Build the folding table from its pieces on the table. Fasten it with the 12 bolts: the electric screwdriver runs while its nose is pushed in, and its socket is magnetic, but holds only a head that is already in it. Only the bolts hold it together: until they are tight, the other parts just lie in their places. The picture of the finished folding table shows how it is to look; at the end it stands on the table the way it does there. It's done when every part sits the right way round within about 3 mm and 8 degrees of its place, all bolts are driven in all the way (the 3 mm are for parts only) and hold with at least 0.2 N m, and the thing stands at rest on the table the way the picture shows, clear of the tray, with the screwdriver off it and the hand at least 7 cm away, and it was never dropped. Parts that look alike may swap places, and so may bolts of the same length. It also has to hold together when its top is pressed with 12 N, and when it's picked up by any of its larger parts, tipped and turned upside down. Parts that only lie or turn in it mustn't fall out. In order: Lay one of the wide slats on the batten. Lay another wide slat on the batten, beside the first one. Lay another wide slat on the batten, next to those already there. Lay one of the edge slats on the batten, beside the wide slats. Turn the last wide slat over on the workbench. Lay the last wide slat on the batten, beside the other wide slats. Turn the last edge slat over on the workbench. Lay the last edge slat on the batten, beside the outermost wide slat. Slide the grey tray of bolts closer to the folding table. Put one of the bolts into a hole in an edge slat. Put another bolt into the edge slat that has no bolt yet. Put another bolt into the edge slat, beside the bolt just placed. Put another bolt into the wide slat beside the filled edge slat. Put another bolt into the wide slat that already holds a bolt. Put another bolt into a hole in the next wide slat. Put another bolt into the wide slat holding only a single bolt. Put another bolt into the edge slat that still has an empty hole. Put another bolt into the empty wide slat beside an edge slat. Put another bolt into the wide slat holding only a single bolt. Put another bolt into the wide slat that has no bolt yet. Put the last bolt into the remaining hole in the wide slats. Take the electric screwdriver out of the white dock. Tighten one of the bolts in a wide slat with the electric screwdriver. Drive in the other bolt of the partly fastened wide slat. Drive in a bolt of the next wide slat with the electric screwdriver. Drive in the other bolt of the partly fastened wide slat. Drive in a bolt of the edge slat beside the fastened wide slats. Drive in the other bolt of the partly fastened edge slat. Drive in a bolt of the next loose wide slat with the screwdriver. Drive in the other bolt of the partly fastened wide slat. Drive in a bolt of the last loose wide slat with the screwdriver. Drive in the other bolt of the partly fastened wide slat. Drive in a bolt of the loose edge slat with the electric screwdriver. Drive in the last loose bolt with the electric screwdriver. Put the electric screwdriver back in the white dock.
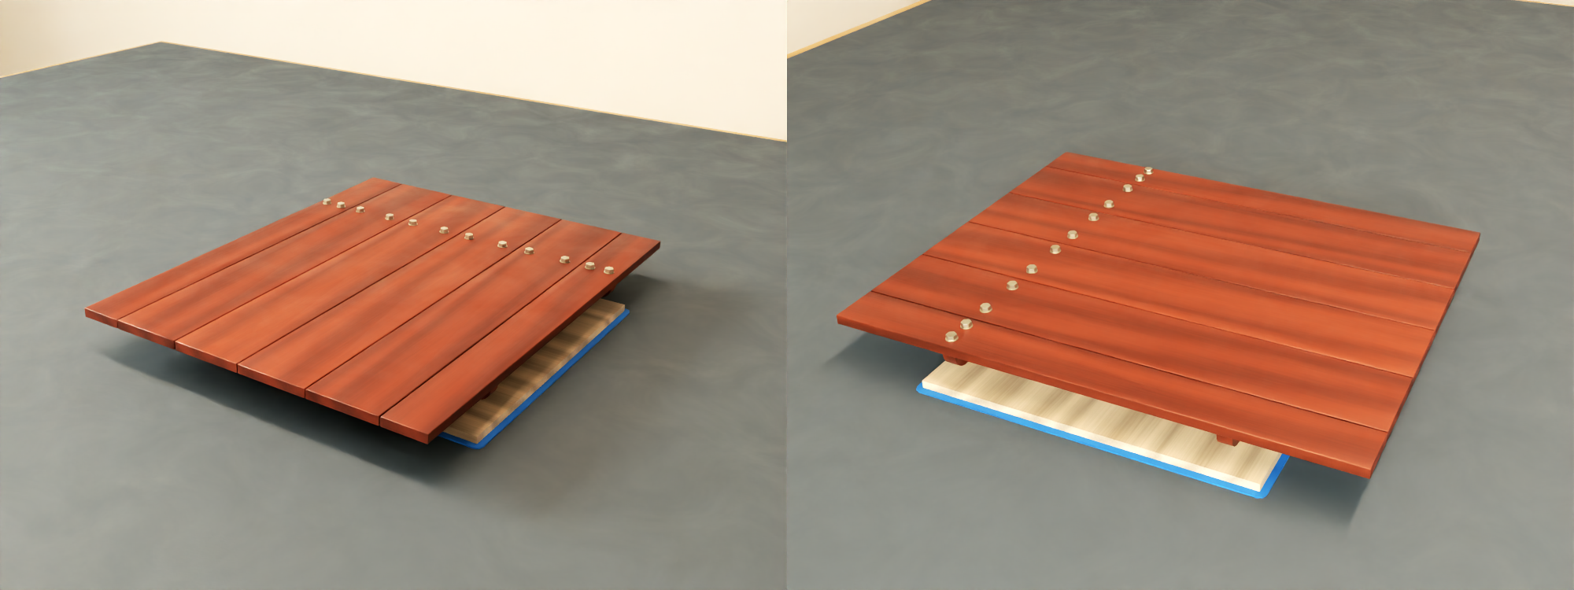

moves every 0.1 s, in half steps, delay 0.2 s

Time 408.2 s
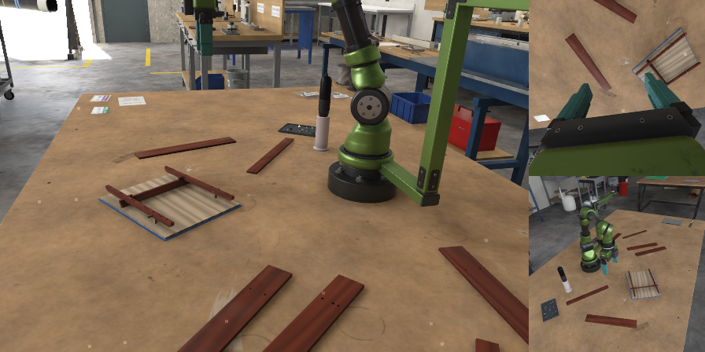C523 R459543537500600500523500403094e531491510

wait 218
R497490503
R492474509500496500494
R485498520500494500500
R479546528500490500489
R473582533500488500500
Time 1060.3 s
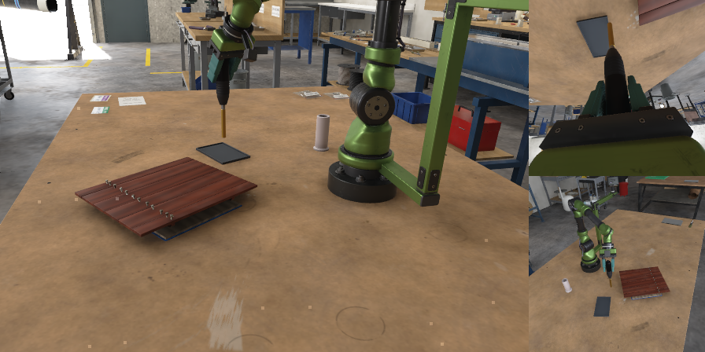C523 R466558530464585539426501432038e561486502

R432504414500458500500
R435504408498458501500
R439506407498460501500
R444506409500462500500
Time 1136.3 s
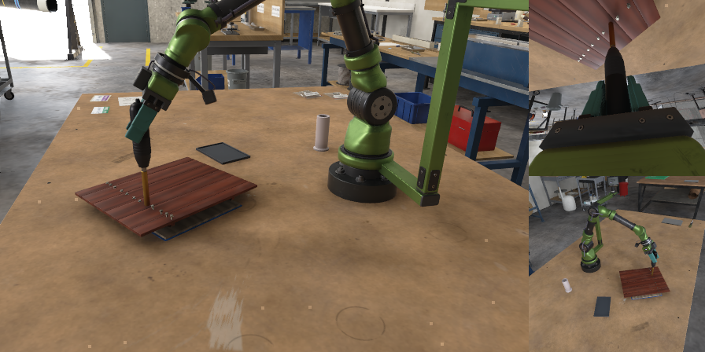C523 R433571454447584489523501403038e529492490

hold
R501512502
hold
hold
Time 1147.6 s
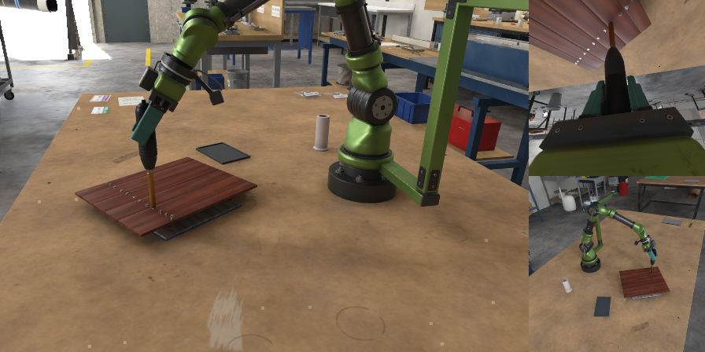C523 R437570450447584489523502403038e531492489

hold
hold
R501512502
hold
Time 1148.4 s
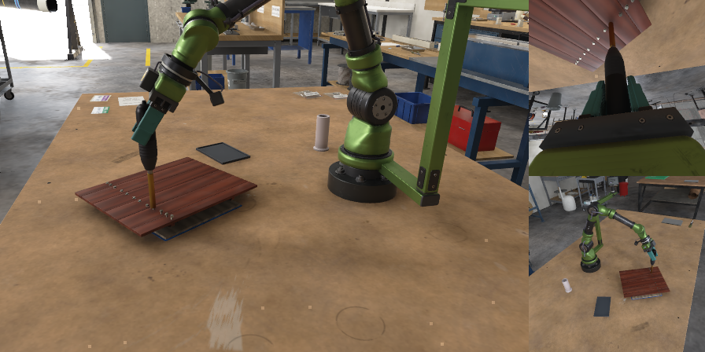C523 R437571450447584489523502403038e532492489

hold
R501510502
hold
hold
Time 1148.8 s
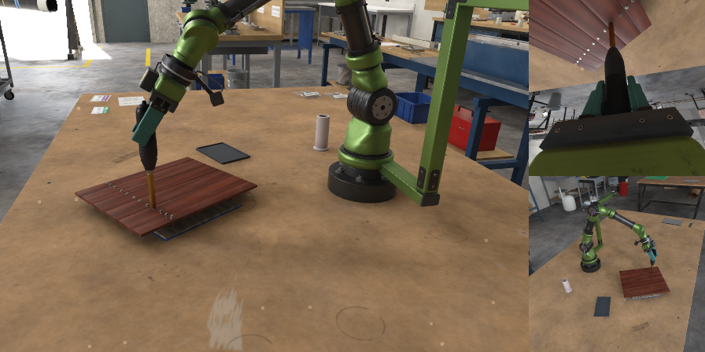C523 R437571450447584489523502403038e531492489

hold
R498510501
hold
hold
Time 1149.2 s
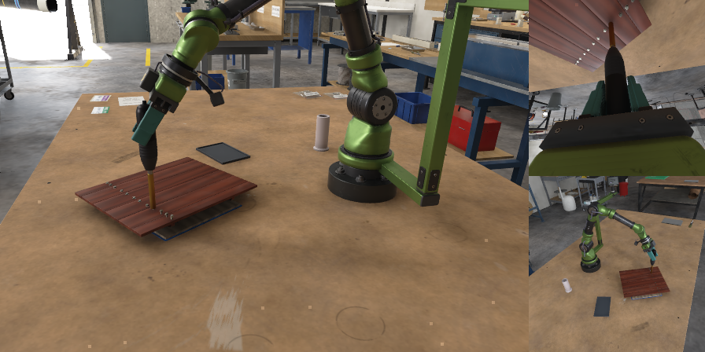C523 R437571450447584489523502403038e532492489

R501510502
hold
hold
hold
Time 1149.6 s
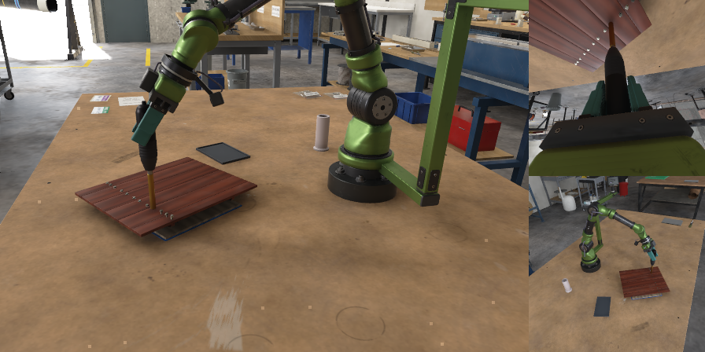C523 R437571450447584489523502403038e531492489

hold
hold
hold
R500510500
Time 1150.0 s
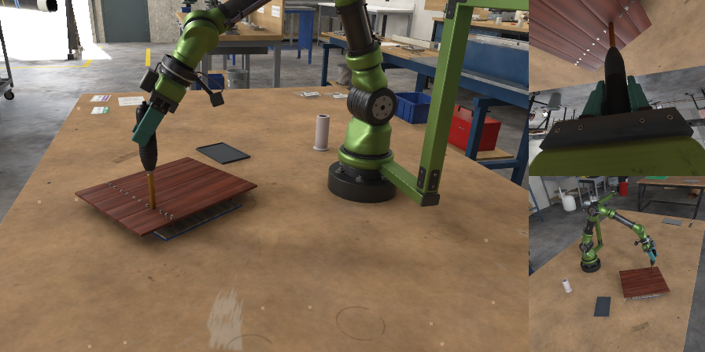C523 R437571450447584489523502403038e531492489

hold
hold
R501510502
hold
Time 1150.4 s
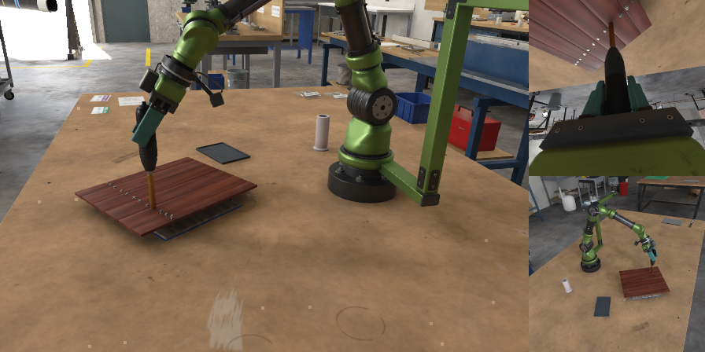C523 R437571450447584489523502403038e531492489

hold
R500510503
hold
hold
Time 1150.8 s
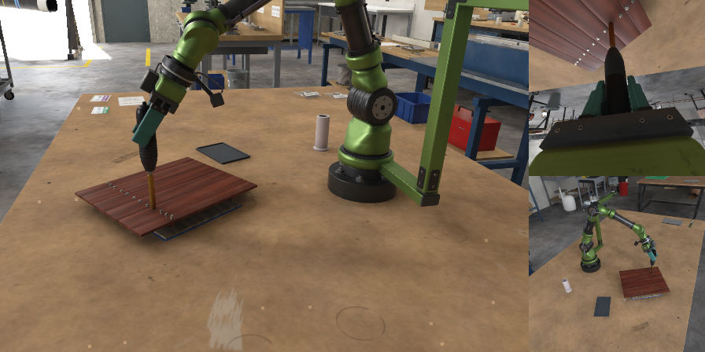C523 R437571450447584489524502403038e531492489

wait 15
R501506502
R501498502
R501488502
R501480502
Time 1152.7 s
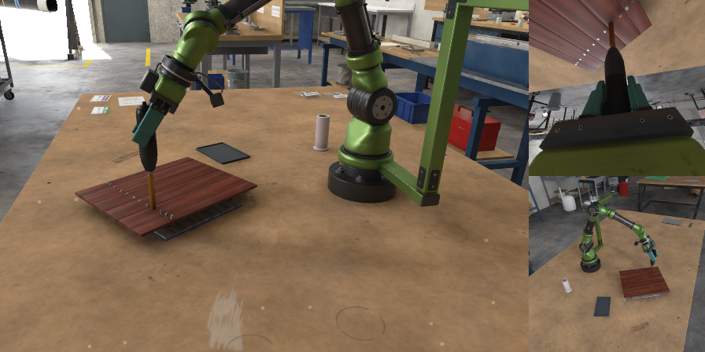C523 R437571450447584489523502403038e531492489

R505472496
R516476484
R524488475
R522500477
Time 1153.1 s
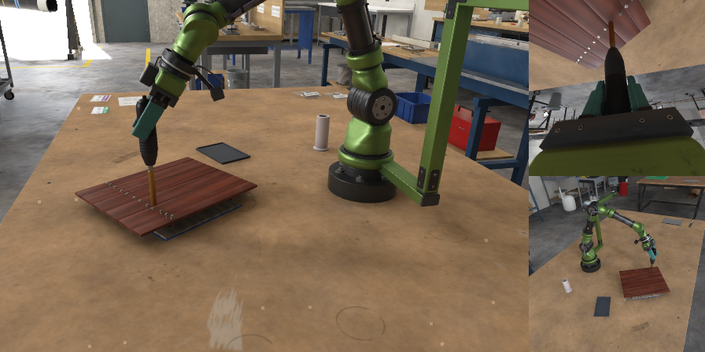C523 R438568450447584489523502403038e533491490

R516506484
R509508492
R504508499
R500506500
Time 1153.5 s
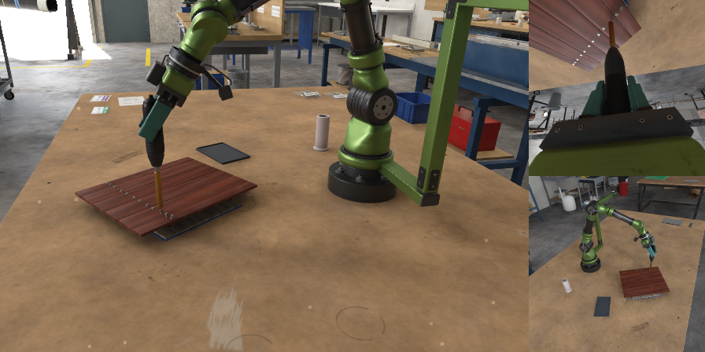C523 R442567445447584489523502403038e535491489

R498504501
R501506502
hold
R503510503
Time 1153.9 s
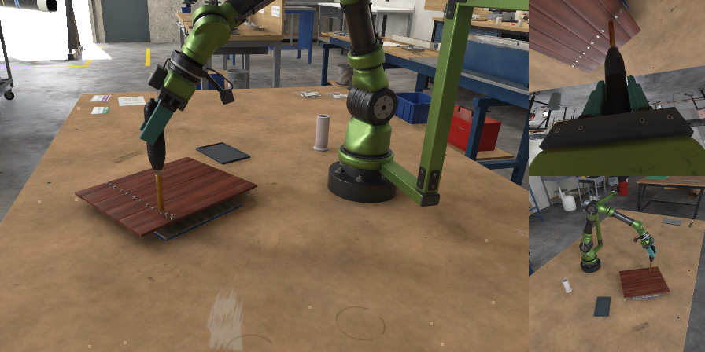C523 R442568445447584489523502403038e535491489

R501512504
R501510502
R501510502
R500512500
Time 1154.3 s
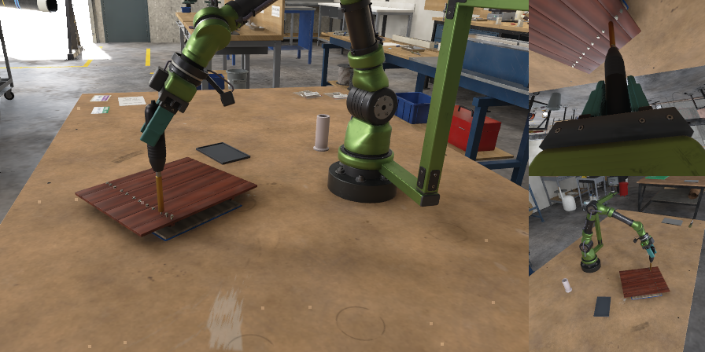C523 R443569445447584488523501403038e535491489

R500512500
hold
R500512500
hold
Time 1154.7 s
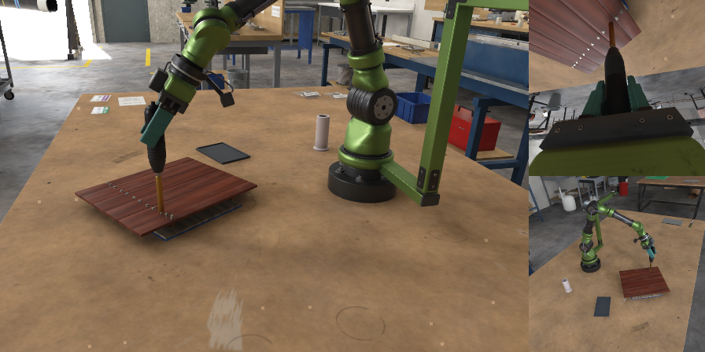C523 R443570445447584489523502403038e535491488

hold
hold
hold
hold
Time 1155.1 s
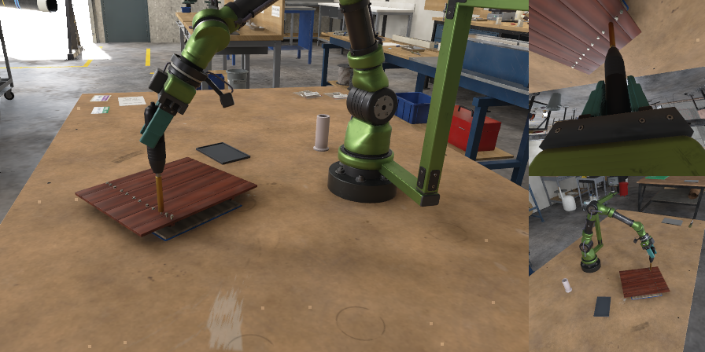C523 R442570445447584489523502403038e534491488

hold
hold
hold
R503512500
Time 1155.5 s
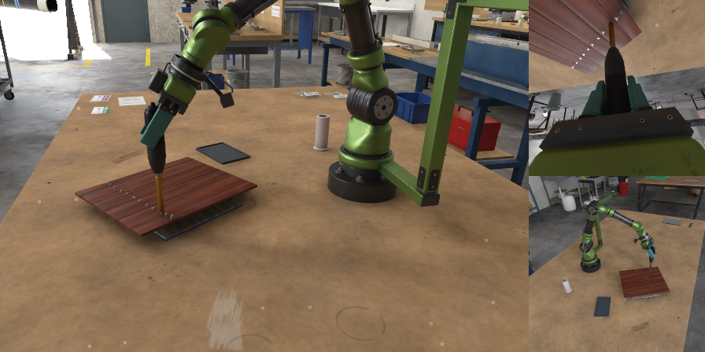C523 R442570445447584489523502403038e534491488

hold
R500510500
hold
hold
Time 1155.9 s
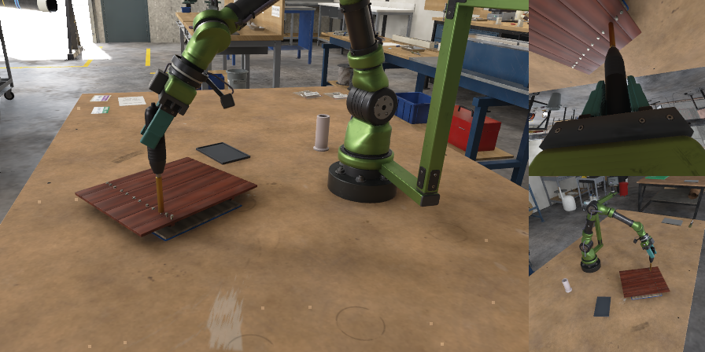C523 R443570445447584489523502403038e534491488

hold
hold
hold
hold
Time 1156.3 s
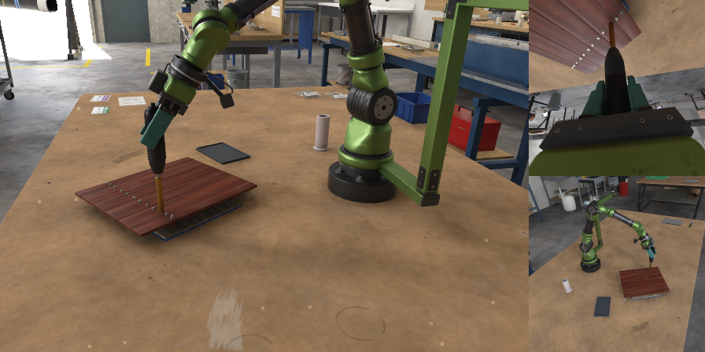C523 R442570445447584489523502403038e534491488

R501510502
hold
hold
R501510502
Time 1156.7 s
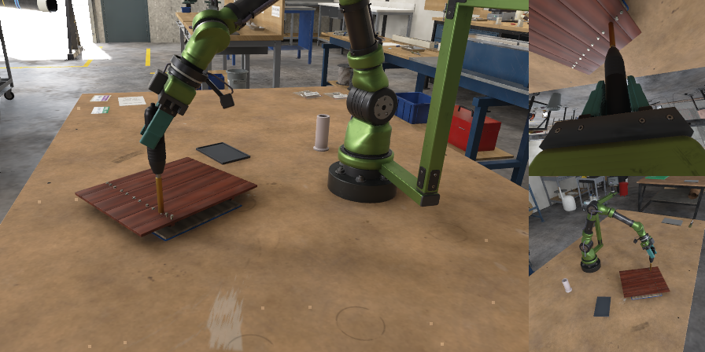C523 R442571445447584489523502403038e534491488

hold
hold
hold
hold
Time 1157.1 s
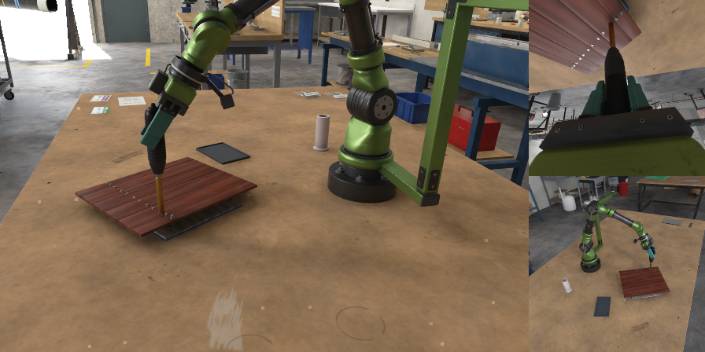C523 R443571445447584489523502403038e534491488

R503510500
hold
R501510502
hold
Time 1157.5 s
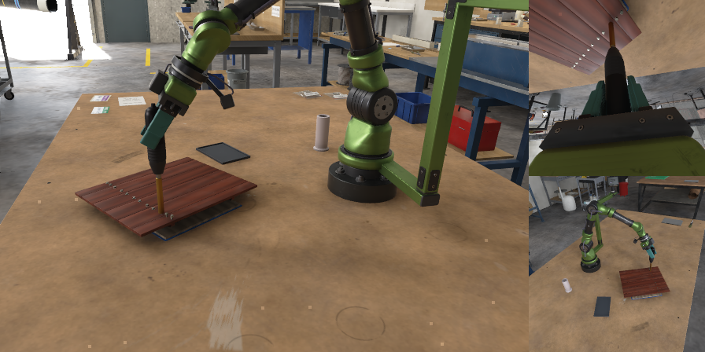C523 R443571445447584489523502403038e534491488

R500512500
hold
hold
hold
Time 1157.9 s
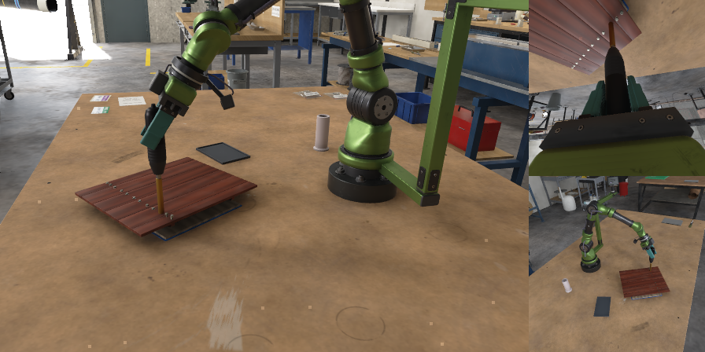C523 R443571445447584489523502403038e534491488

hold
hold
hold
R501512502
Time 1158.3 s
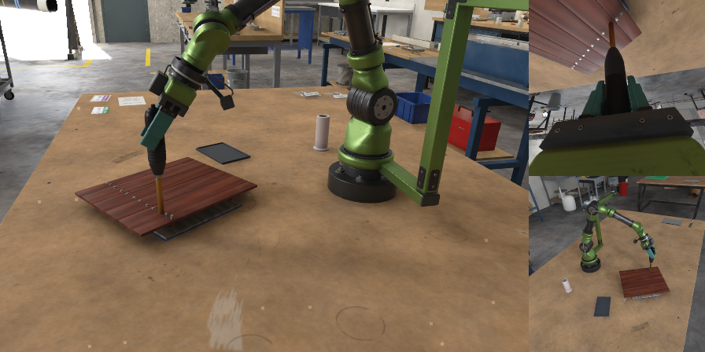C523 R443571445447584489523502403038e534491488

hold
hold
hold
hold
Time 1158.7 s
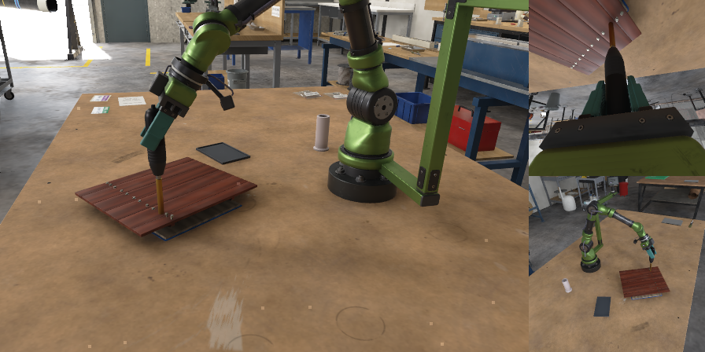C523 R443571445447584488524502403038e534491488

hold
hold
hold
hold
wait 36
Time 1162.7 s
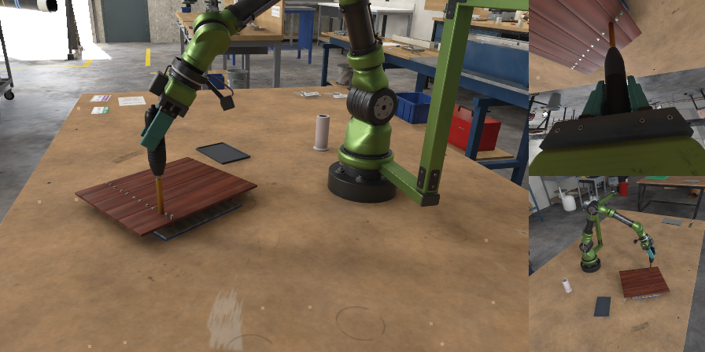C523 R443571445447584489523502403038e534491488

hold
hold
hold
hold
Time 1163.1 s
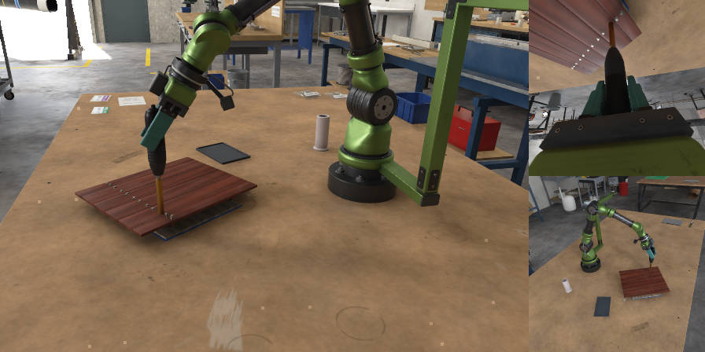C523 R443571445447584489523502403038e534491488

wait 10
R501500502
R501488502
R506480501
R510470497
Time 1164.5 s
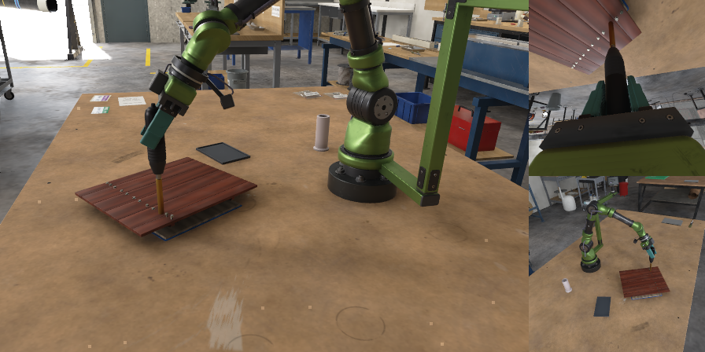C523 R443571445447584489523502403038e534491488

R514478489
R514498483
R510508487
R503506495
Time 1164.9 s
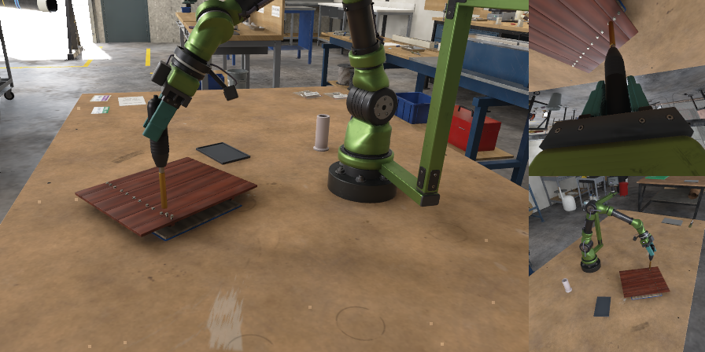C523 R445567444447584489523502403038e536490489

R502506499
R502506499
R502506499
R500508500
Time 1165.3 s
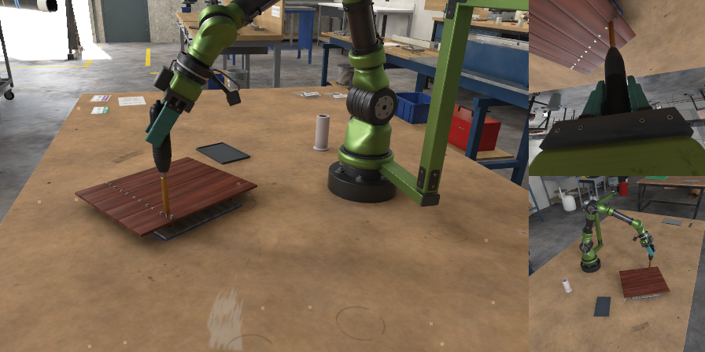C523 R446568442447584489523502403038e536490488

R500508500
R498508501
R500510500
R500512500
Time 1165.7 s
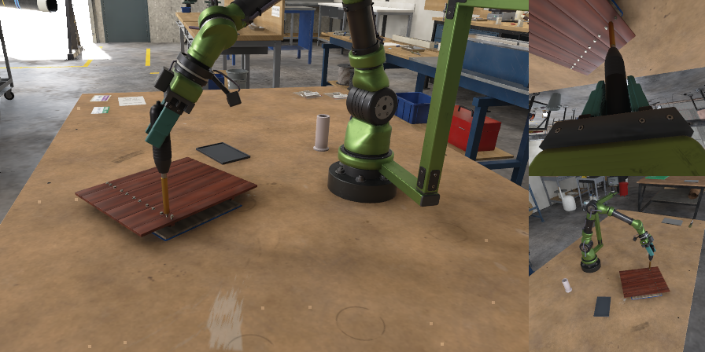C523 R446569442447584489523502403038e536490488

R501514502
hold
R498514501
R500514503
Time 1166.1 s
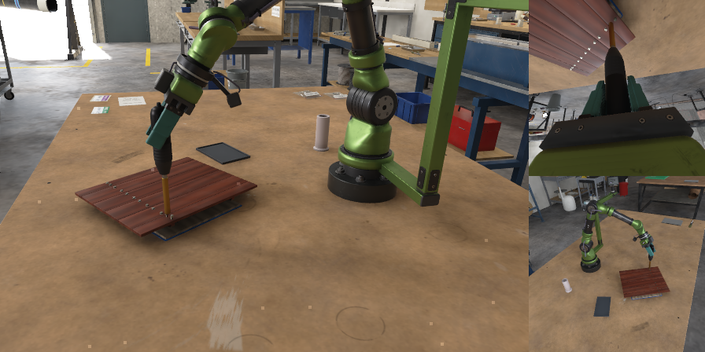C523 R446570442448584488524501403038e536490488

hold
hold
hold
hold
